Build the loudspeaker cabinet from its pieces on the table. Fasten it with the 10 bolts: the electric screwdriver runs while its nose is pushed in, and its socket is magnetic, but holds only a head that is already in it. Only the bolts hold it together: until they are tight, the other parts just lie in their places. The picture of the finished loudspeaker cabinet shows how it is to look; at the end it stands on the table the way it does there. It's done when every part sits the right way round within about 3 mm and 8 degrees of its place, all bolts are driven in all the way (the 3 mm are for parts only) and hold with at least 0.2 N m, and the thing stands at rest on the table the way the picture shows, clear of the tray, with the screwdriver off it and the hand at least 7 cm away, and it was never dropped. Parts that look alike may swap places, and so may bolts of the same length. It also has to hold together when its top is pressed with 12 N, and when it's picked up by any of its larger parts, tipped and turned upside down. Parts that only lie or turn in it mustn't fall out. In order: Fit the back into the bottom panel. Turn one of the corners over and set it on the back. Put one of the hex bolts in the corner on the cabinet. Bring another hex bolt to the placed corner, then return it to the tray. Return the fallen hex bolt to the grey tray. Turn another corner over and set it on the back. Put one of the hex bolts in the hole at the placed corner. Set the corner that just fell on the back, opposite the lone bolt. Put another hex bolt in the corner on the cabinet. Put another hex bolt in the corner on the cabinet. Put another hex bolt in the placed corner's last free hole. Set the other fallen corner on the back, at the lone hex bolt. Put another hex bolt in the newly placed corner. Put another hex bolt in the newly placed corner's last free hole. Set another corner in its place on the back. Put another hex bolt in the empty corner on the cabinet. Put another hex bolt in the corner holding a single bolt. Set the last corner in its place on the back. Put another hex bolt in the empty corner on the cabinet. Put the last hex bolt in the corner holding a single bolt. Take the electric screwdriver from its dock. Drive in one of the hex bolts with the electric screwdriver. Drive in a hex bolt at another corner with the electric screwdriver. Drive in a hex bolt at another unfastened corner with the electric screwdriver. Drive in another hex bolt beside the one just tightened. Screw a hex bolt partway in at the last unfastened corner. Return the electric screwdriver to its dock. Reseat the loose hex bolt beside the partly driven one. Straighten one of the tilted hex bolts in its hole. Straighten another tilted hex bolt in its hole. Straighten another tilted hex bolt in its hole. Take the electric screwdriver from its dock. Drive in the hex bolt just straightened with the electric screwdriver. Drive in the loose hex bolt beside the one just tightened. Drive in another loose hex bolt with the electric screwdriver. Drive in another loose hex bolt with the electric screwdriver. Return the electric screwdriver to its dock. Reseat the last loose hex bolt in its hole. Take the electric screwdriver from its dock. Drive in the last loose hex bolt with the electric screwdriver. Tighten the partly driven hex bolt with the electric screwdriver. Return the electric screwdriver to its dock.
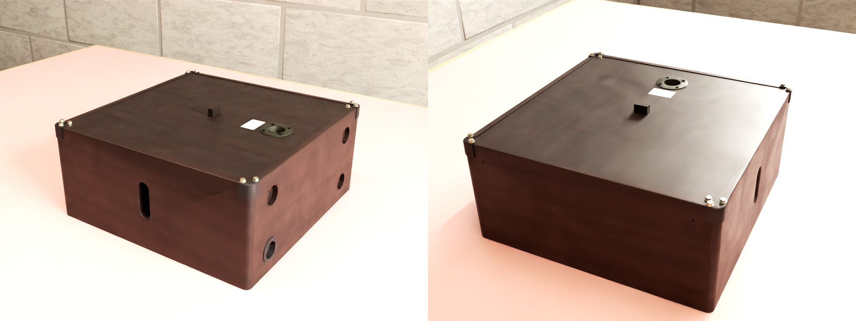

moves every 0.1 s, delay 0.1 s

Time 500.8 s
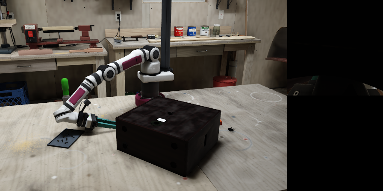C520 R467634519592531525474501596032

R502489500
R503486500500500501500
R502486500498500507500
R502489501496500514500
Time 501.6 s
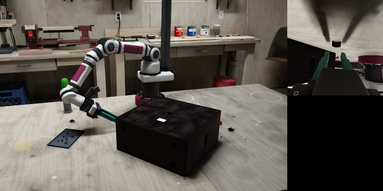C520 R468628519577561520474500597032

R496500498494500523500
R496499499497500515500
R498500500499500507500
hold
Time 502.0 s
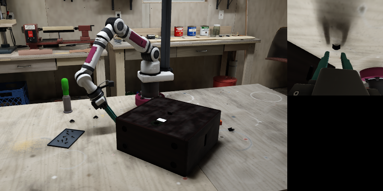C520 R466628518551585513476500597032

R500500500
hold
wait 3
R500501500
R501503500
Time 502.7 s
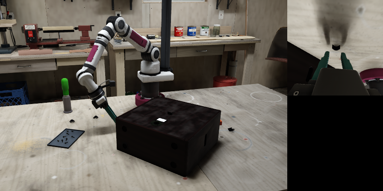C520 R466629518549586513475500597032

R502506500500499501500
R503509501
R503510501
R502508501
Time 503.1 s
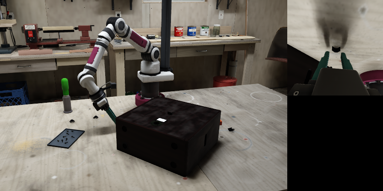C520 R467632518549586513475500597032

R501505501
R500503501
R500502501
hold
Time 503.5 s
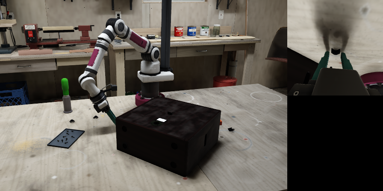C520 R467634519549586513475500597032

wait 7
R500501500
hold
hold
hold
hold
hold
R500500500500500500468
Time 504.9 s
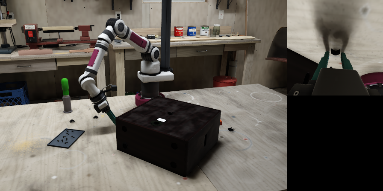C520 R467634519549586513475500597032

hold
hold
hold
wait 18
R500497500
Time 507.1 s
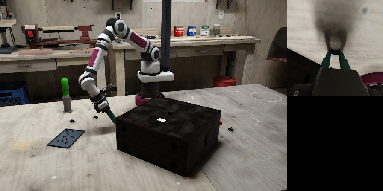C520 R467634519549586513475500597023

R500493500
R499488500
R499484499
R500478498
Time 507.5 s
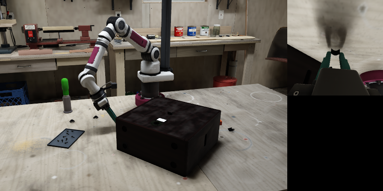C520 R467630519548587513475500597023

R501471497500501500500
R502463495501502501500
R503456492502503502500
R505454488502506503500
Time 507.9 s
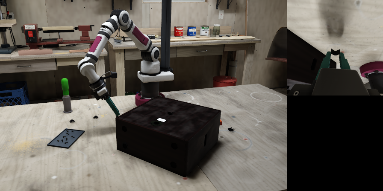C520 R468616517547588512477499597023

R507456485502508504500
R511459477502511505500
R515463467502515507500
R518469460502518508500
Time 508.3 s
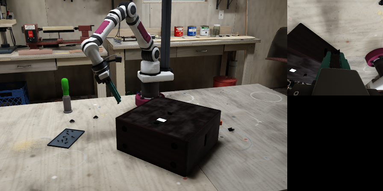C520 R471598508541591509491495599023

R520475456501520508500
R522480454499522508500
R525483453498523508500
R527487452497523507500
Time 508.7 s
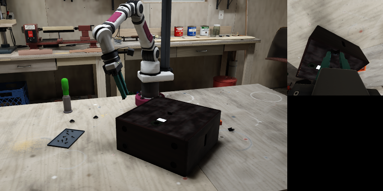C520 R480587490530595500522493597023

R528490451496523505500
R529493452494524504500
R530497454493524503500
R531498456493524501500
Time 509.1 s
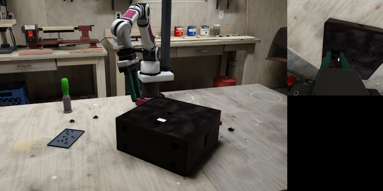C520 R492583470520597487554500584023

R532499458492523500500
R533503458491523498500
R535506458491522497500
R537509458490522496500
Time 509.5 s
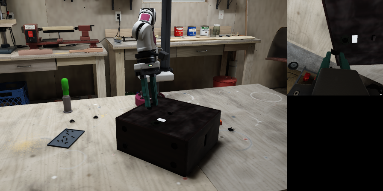C520 R506584452513595472579507561023

R538511458490521495500
R538515460490519493500
R536519463490518492500
R531523469491516492500
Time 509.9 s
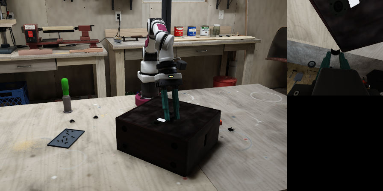C520 R522590435510590458594506534023

R526526474492512494500
R519523481494508495500
R512517489496505497500
R505510495
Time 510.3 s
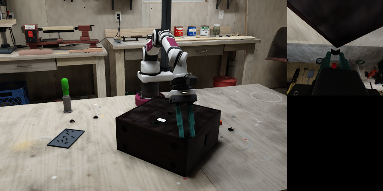C520 R532599426509585449598500518023

R501504498
hold
hold
hold
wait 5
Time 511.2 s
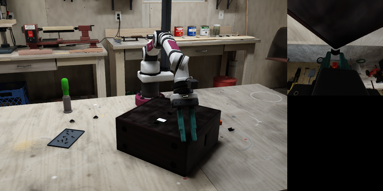C520 R532601425509585448599500517023

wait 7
R500502502
R500503504
R500504505
R499504506
R499503505
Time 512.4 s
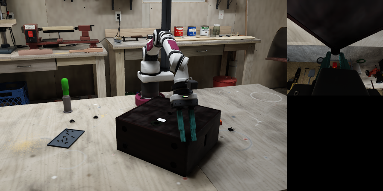C520 R532602427509585448599500517023

R499501503
R499500502
hold
R500501501
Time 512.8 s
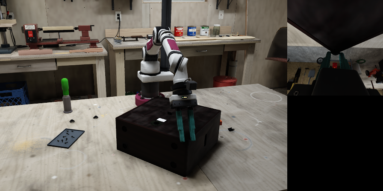C520 R532603428509585448599500517023

hold
hold
hold
R500500500500500500514
R500500500500500500508
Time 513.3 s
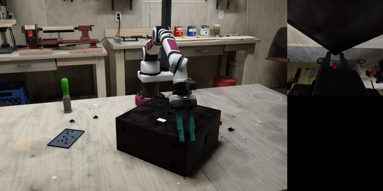C520 R532603428509585448599500517023

hold
hold
hold
hold
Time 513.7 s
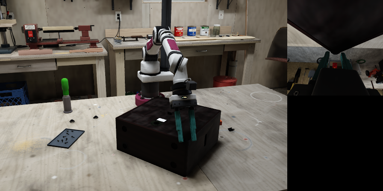C520 R532603428509585448599500517031

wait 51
R500499500
R500496500
R500492501
R500485500
R498479500
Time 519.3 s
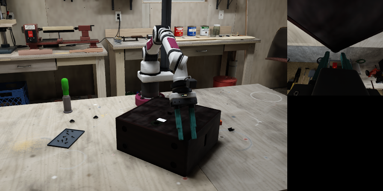C520 R532601429509585448599500517031

R492476503501496503500
R484477506501491506503
R473482509501485511500
R462489511502479516494
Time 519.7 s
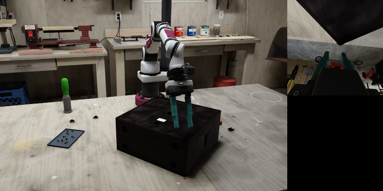C520 R527591430508586449596506526034

R454497514503475519500
R450504517503472519492
R449507519504470519500
R449509520505470519500
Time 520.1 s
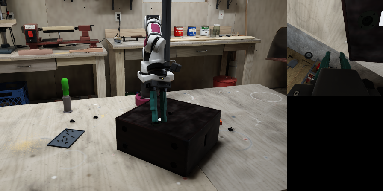C520 R507590436504588454574529560026

R447510523505470518500
R446511525505470517500
R448511524506469517500
R449511523506469516503
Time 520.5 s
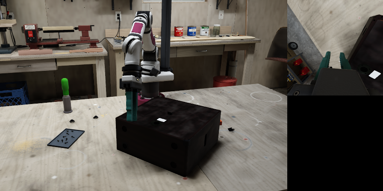C520 R484594446500592460531538587026

R451513525506469515500
R453514527507469514500
R454515528507468513495
R455515527507468512500
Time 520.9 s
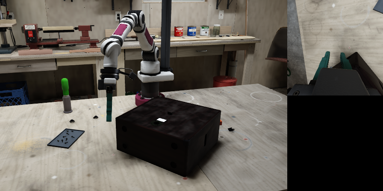C520 R464599457498594467480532593029

R457515528506468511500
R457515530506467510500
R457517530506467510500
R457520529506468509500
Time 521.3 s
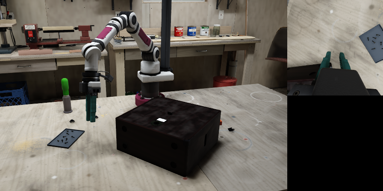C520 R445605469498596473434519573024

R458523530506468508500
R461524529505468507500
R464527529504470506500
R466530527504472505500
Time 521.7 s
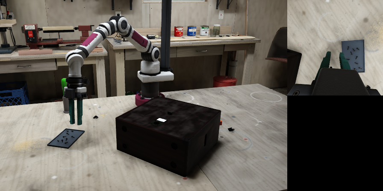C520 R428615481499598479406507534024

R472533522503477504500
R479534517502482504500
R487528511501489503500
R493519505501494502500
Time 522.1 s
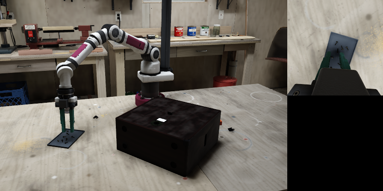C520 R417629490501598482400501503024

R497509502
R499503500
hold
R500500500
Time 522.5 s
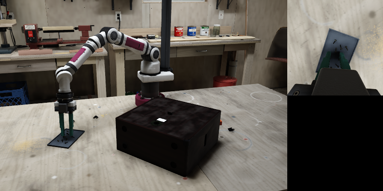C520 R416633491500599483400500500024

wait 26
R500501500500500500487
R500503500
R499504499
R499505499
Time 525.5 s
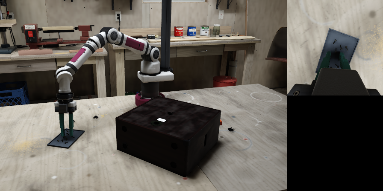C520 R416633491500599483400500500021

R500505500
R500506500
R499506500
R499505500
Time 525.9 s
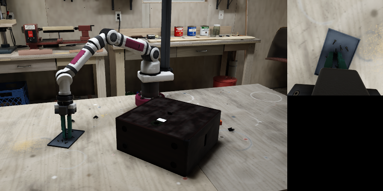C520 R415636491500599483400500500011

R500503500
R500500500
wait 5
R500500500500500500489
hold
hold
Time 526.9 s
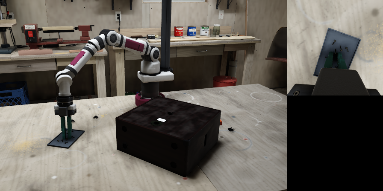C520 R415636491500599483400500500011

hold
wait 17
R500499500
R500496500
R500491500
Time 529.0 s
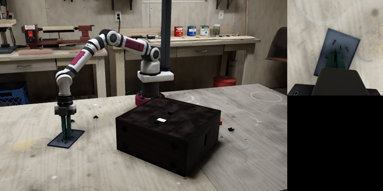C520 R415636491500599483400500500006

R500487500
R501482499500501499500
R503475497499502499500
R509469492498505498500
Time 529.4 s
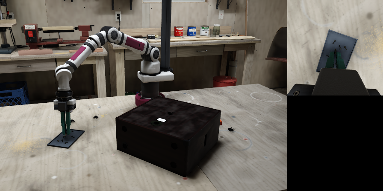C520 R416629490500598483400500501006

R515464487496508495500
R523464481494512493500
R531467474492517490500
R537473471492520487500
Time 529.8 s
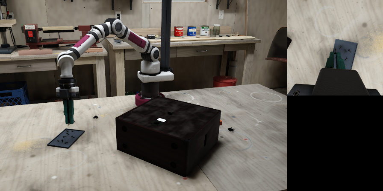C520 R423614484504597475402508516006

R542479469492521484500
R545483468492522482500
R546486468493521480500
R548487468495521478500
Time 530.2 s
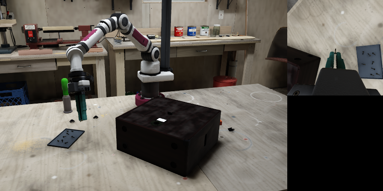C520 R442605470515591462416532544006

R549487468496520477500
R550487469497519476500
R550487472499519475500
R551489473502518474500
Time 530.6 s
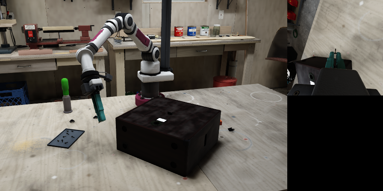C520 R463599457531582452448557563006

R552492473503516473500
R553493475505515472500
R553492476507514471500
R552492477509513471500
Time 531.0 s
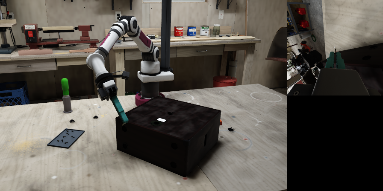C520 R485595446549570448489564576006

R552492477510512471500
R553492479512511471500
R554493482514509471500
R554497485516508471500
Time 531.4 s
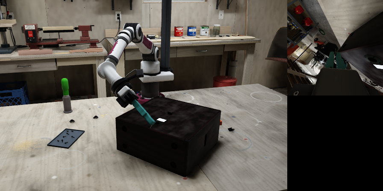C520 R508592437566555449527546584006

R552501486518507472500
R546506488517505475500
R536511491514503480500
R524511494509502486500
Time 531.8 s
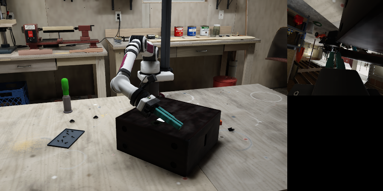C520 R529593432580540455545509589006

R513509497505501492500
R506505499
hold
R500501500
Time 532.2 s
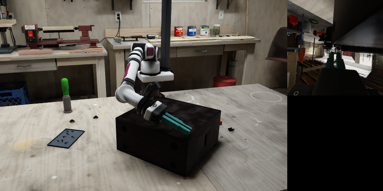C520 R534596431583534456547499588006

hold
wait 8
R501501499
R501502499
R501503499
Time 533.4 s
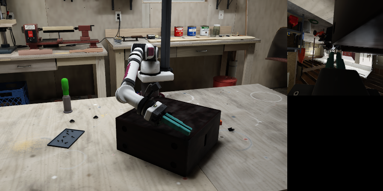C520 R534596430583534456547499588006

R501504499
R501504499
hold
R500501500
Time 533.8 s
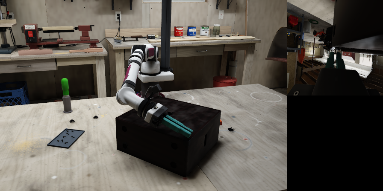C520 R535598430583534456547499588006

R500502500
hold
R500501500
hold
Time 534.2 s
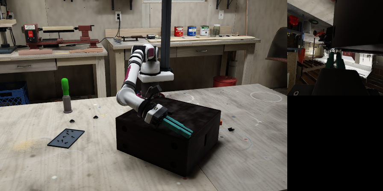C520 R535598430583534456547499588006

hold
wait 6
R499500500
R499498500
R500497501
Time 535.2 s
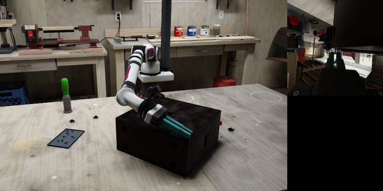C520 R534598430583534456547499588006

R500496501
R500496502
R499496502
hold
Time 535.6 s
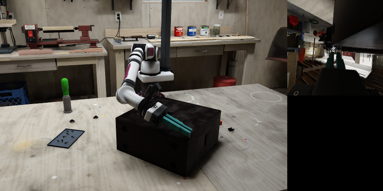C520 R534597431583534456547499588006

hold
hold
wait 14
R500501499
R501502498
